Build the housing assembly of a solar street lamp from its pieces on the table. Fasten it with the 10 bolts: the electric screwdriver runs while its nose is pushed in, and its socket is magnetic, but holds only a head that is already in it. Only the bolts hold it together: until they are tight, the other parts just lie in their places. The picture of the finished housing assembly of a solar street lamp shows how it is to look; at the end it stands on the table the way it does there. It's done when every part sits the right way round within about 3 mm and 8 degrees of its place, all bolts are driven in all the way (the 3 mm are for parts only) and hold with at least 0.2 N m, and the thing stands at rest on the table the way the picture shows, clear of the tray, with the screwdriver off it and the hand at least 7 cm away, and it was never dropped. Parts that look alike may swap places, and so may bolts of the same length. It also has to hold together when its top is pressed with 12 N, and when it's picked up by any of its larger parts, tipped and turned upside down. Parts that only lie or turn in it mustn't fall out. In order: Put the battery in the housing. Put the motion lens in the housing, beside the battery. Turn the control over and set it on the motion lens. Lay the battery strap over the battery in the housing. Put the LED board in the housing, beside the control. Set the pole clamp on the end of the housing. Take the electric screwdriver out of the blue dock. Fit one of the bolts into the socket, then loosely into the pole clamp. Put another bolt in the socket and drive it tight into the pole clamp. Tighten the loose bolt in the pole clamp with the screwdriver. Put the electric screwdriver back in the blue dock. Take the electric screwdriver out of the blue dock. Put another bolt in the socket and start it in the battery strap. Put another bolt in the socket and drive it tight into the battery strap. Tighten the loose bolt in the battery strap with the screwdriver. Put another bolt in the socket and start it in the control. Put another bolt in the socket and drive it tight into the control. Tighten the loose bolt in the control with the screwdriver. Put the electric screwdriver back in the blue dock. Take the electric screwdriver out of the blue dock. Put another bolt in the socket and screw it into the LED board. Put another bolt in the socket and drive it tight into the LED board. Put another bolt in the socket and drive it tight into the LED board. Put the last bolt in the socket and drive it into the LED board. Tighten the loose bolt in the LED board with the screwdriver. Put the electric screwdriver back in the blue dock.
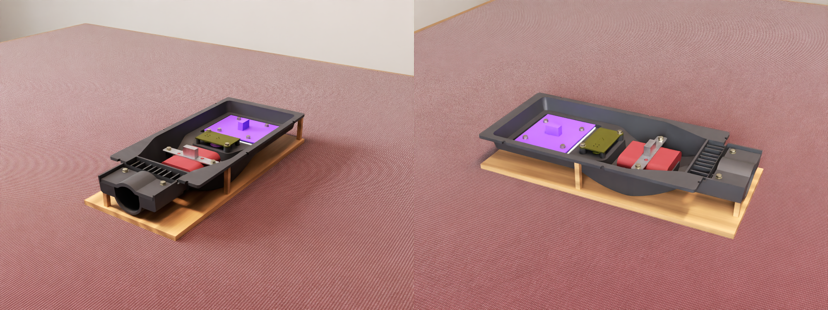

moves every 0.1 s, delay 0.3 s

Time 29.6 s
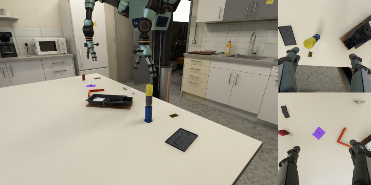C520 R393547603506600500564496423126t500425646i512574647m488574647e405413630 L504547460499600503437497578126t500575645i512426647m488426647e536413466

R501499501 L501499501
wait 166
B500498500
B500489500
B500474500
B500458500
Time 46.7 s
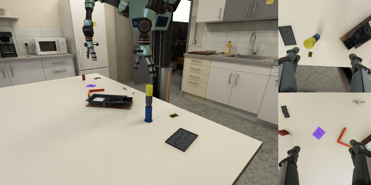C520 R393547603506600500564496423126t500425646i512574647m488574647e405413630 L504547460499600503437497578126t500575645i512426647m488426647e536413466

B500448500
B500446500
B500452500
B500465500
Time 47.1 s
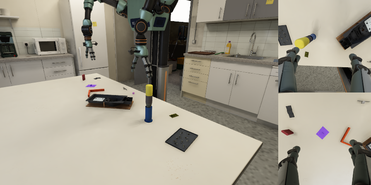C520 R387547610506600501564497423126t500425646i512574647m488574647e399413637 L498548468499600504437497577126t500575645i512426647m488426647e530413473

B500482500
hold
hold
hold
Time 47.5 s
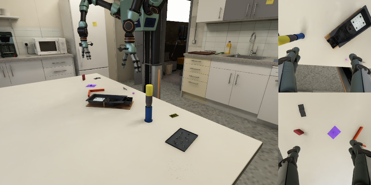C520 R374548627507600499564495423126t500425646i512574647m488574647e387413653 L485546484500600502437499578126t500575645i512426647m488426647e518413488

hold
hold
hold
hold
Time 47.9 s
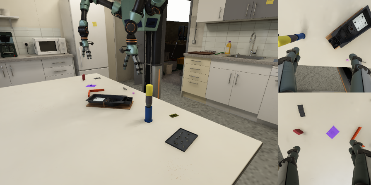C520 R376546624506600501564497423126t500425646i512574647m488574647e386413653 L487548482499600503437497577126t500575645i512426647m488426647e518413489

hold
hold
hold
hold
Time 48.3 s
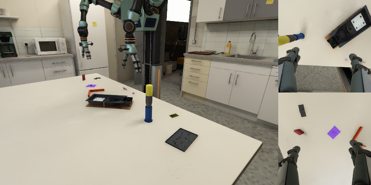C520 R374548627507600500564496423126t500425646i512574647m488574647e386413654 L485547484500600503437498578126t500575645i512426647m488426647e517413489

hold
hold
L501499502500499500500
L501499502501498501500
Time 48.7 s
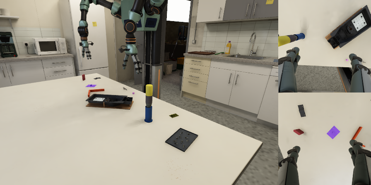C520 R375547626506600500564496423126t500425646i512574647m488574647e386413653 L486547483499600503437497578126t500575645i512426647m488426647e517413489

L501499502501496502500
L500499503502493503500
L499499504503491504500
L498498504504488505500
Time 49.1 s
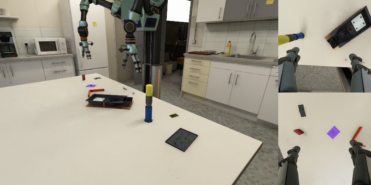C520 R374547626506600500564496423126t500425646i512574647m488574647e386413653 L485547484499600504435496576126t500575645i512426647m488426647e517413489

L497497505504486506500
L496497506505484507500
L496497506506482508500
L495496505507480509500
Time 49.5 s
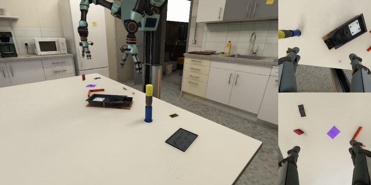C520 R375547626506600500564496423126t500425646i512574647m488574647e386413653 L484547484493600507427490568126t500575645i512426647m488426647e521414488

L493495505508478510500
L492494505509476510500
L491493504510473510500
L490491503512472511500
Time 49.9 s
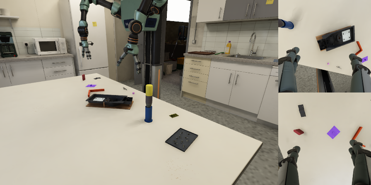C520 R375547626506600500564496423126t500425646i512574647m488574647e386413653 L481545486478597512413475543126t500575645i512426647m488426647e530416486

L490490501513471512500
L489489499514469513500
L489488498515467513500
L490487496516467513500
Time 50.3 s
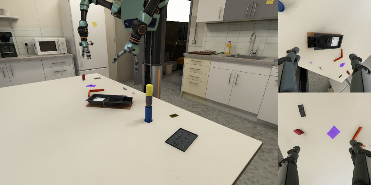C520 R375547626506600500564496423126t500425646i512574647m488574647e386413653 L476543487462591515409460508126t500575645i512426647m488426647e541420485

L490486494518467514500
L491486493519466514500
L492486491521464515500
L495486490523464515500
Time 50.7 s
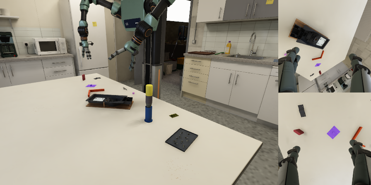C520 R375547626506600500564496423126t500425646i512574647m488574647e386413653 L470537483438578509428448453126t500575645i512426647m488426647e555427485

L497488489525464515500
L498489488527464515500
L500491489528465515500
L501494490529466516500
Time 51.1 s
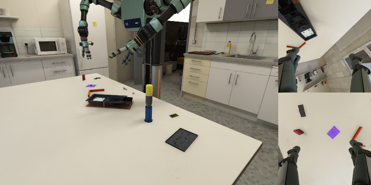C520 R375547626506600500564496423126t500425646i512574647m488574647e386413653 L466532478422563496473460412126t500575645i512426647m488426647e570439489

L502496492530466516500
L503498494531467516500
L503501497533468516500
L502504500534471516500
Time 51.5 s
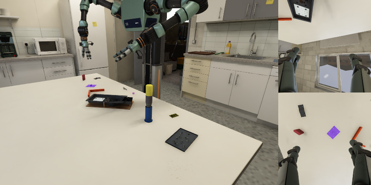C520 R375547626506600500564496423126t500425646i512574647m488574647e386413653 L466530473417551478525500403126t500575645i512426647m488426647e581454496

L500505503534472516500
L499506504534473515500
L498507505533474513500
L497508505530476511500
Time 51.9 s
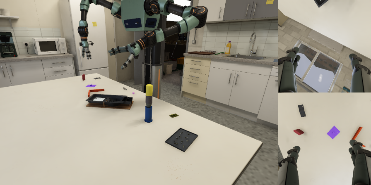C520 R375547626506600500564496423126t500425646i512574647m488574647e386413653 L467531471418547466555544429126t500575645i512426647m488426647e588471507

L495509504528476508500
L495508503524479503500
L496507503520482499500
L498506502515486495500
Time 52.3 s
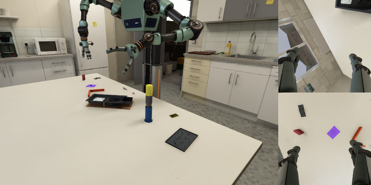C520 R375547626506600500564496423126t500425646i512574647m488574647e386413653 L466536474425551458560579487126t500575645i512426647m488426647e587489519

L500505502512488493500
L501503503510490492500
L502502504509491492500
L502501506509493492500
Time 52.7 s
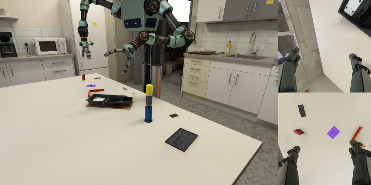C520 R375547626506600500564496423126t500425646i512574647m488574647e386413653 L464540475437565457561575523126t500575645i512426647m488426647e579504527

L502499507508494492500
L502498508508495492500
L502497509508495492500
L502497510508496493500
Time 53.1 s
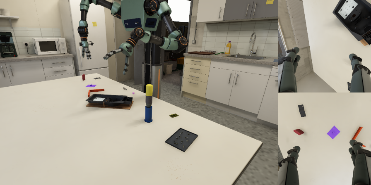C520 R375547626506600500564496423126t500425646i512574647m488574647e386413653 L465541478449576460566564539126t500575645i512426647m488426647e569512530

L502496511507497493500
L502495511507498494500
L502495511506498494500
L502495511506498495500
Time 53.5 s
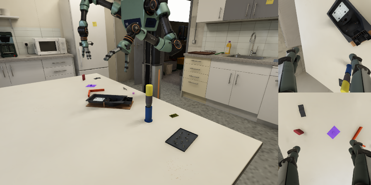C520 R375547626506600500564496423126t500425646i512574647m488574647e386413653 L466540482460585466570552550126t500575645i512426647m488426647e559517531

L501495510506499495500
L501495509505500496500
L501495509504500496500
L502495508504499497500
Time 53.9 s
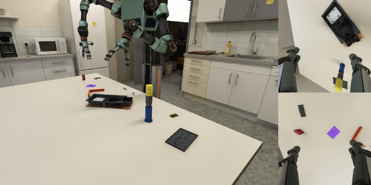C520 R375547626506600500564496423126t500425646i512574647m488574647e386413653 L467539487468591473572542555126t500575645i512426647m488426647e551519533

L502496506503499498500
L502497505502500498500
L501497504502500498500
hold
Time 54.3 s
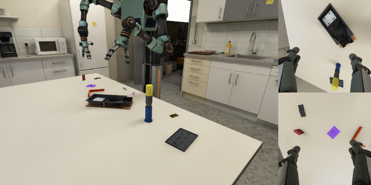C520 R375547626506600500564496423126t500425646i512574647m488574647e386413653 L467537490473594478574535558126t500575645i512426647m488426647e545521533

L501499501
hold
hold
hold
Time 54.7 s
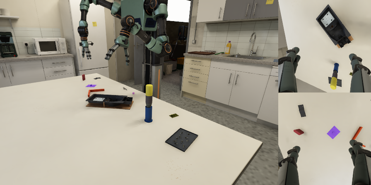C520 R375547626506600500564496423126t500425646i512574647m488574647e386413653 L467536491475595480575532559126t500575645i512426647m488426647e542521533

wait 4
R503500500499500499500
R506501500
R507501500498499498500
R509501499497498498500
R510502498497499497500 L501499501
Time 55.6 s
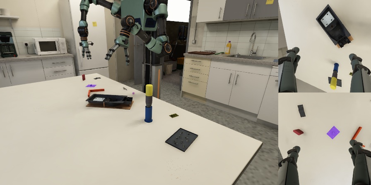C520 R375547626507600499564495423126t500425646i512574647m488574647e386413653 L467536491475595480575532559126t500575645i512426647m488426647e543521533

R513503498497499496500
R513503497496498496500
R515503497494498496500
R516503497494498496500
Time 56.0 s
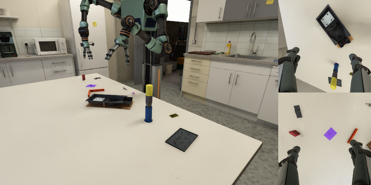C520 R379549625511599496565490425126t500425646i512574647m488574647e386414654 L467536492475595480575532559126t500575645i512426647m488426647e543521533

R517503496493498496500
R516503495493498496500
R516503495493499496500
R517503495492499497500
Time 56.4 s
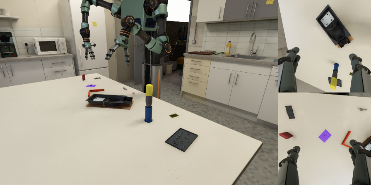C520 R384550623516598490566482427126t500425646i512574647m488574647e385416657 L467536492475595480575532559126t500575645i512426647m488426647e542521533

R516503495492499498500
R516503495491499498500
R514502496491499499500
R513502497492500500500
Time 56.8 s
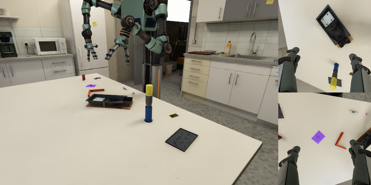C520 R391552619522595479566470432126t500425646i512574647m488574647e384419659 L467536492475595480575532559126t500575645i512426647m488426647e542521533

R511502497492501502500
R509503498493501503500
R507503500494502503500
R505503503495503505500e500511518
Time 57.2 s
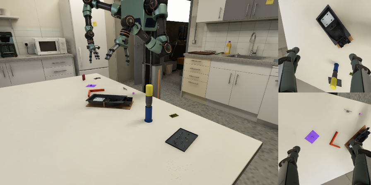C520 R396554617522592468567462436126t500425646i512574647m488574647e383422663 L467536492475595480575532559126t500575645i512426647m488426647e542521533

R502503506495504506500
R497504510497506508500
R490504514499510510500
R482504519501514511500
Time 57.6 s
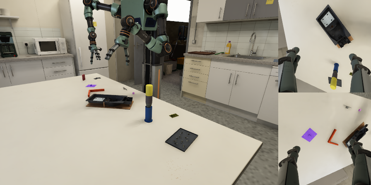C520 R397556616517590460567460437126t500425646i512574647m488574647e383426667 L467536492475595480575532559126t500575645i512426647m488426647e542521534

R474501522502519512500
R468497524501524511500
R465495524500527510500
R464494525499529509500e520517537
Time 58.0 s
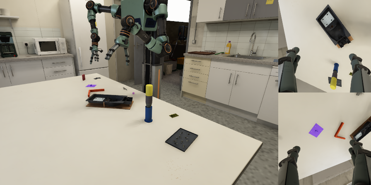C520 R391558622497591458561468427126t500425646i512574647m488574647e385432681 L467536492475595480575532559126t500575645i512426647m488426647e542521533

R466492525498530508500
R469492525497531506500
R475495527496531505500
R480497529496531504500e528530528
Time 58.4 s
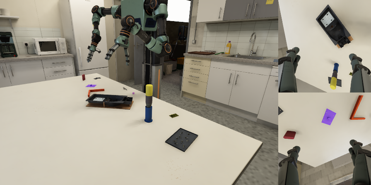C520 R378557630474589463537474411126t500425646i512574647m488574647e393439699 L467536492475595480575532559126t500575645i512426647m488426647e542521533

R487499528496530502500e529533525
R494502527497530500500e530536521
R500506525497530498500
R506508522496529496500
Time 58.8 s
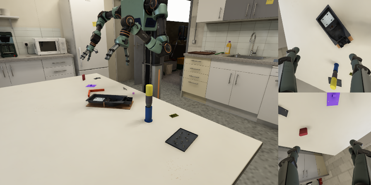C520 R366555641454585476497471404126t500425646i512574647m488574647e404450712 L467536492475595480575532559126t500575645i512426647m488426647e542521533

R511510518496527495500
R516512513496526493500
R521514507496525492500
R525515503496524490500
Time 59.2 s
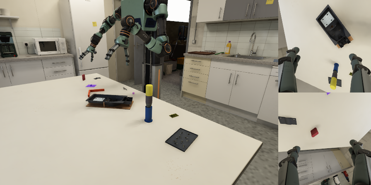C520 R365558653450586494453467418126t500425646i512574647m488574647e416465719 L467536492475595480575532559126t500575645i512426647m488426647e542521533

R528515498496522489500
R531514492495520488500
R531513487495518488500
R531512483495517487500
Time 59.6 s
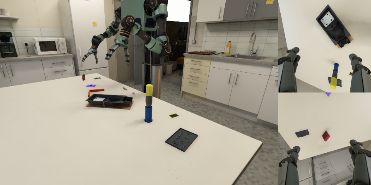C520 R374564655461592504424471442126t500425646i512574647m488574647e428482718 L467536492475595480575532559126t500575645i512426647m488426647e542521533

R530510479495514487500
R527508476496511488500
R522506474496508489500
R515505471496505490500
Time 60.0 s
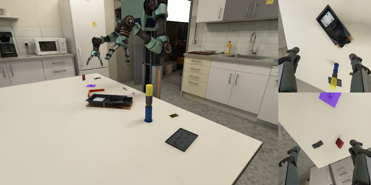C520 R387570648480598505408482465126t500425646i512574647m488574647e439498711 L467536492475595480575532559126t500575645i512426647m488426647e542521533

R508504470496501491500
R501504469496498493500
R494504469496495496500
R488503470497492498500
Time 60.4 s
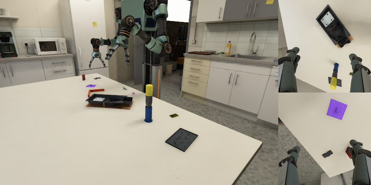C520 R395573637495600500403495475126t500425646i512574647m488574647e445511699 L467536492475595480575532559126t500575645i512426647m488426647e542521533

R485502472498490499500
R484501474498489500500
R484500475499489501500
R484499477499489502500
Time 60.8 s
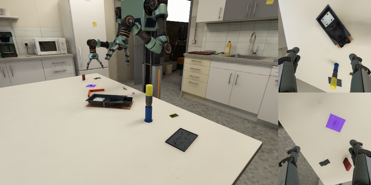C520 R393574625501600496405500469126t500425646i512574647m488574647e446520683 L467536492475595480575532559126t500575645i512426647m488426647e542521533

R485499478499490502500
R487499481499491502500
R489498483500491501500
R490497485500491501500
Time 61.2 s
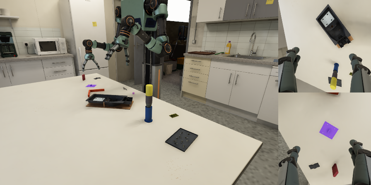C520 R385575614501600494412498453126t500425646i512574647m488574647e443523669 L467536491475595480575532559126t500575645i512426647m488426647e542521533

R491497486500492501500
R493497489500494501500
R495497491500495501500
R497498493500496501500
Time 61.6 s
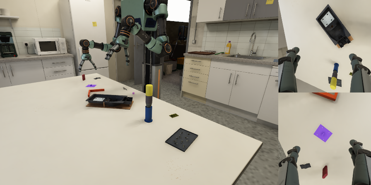C520 R381574608501600494418497443126t500425646i512574647m488574647e440524659 L467536492475595480575532559126t500575645i512426647m488426647e542521533

R498498495500497500500
R498498497
hold
hold
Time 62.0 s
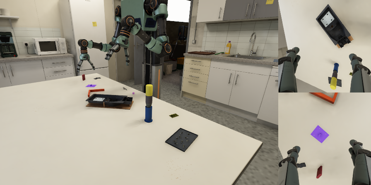C520 R378574603500600494423496437126t500425646i512574647m488574647e438524654 L467536492475595480575532559126t500575645i512426647m488426647e542521533

hold
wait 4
R501504501e501504500 L501504501e500504499
R501512501e501512500 L501512501e500512499
R501520501e500521500 L501520501e500521499
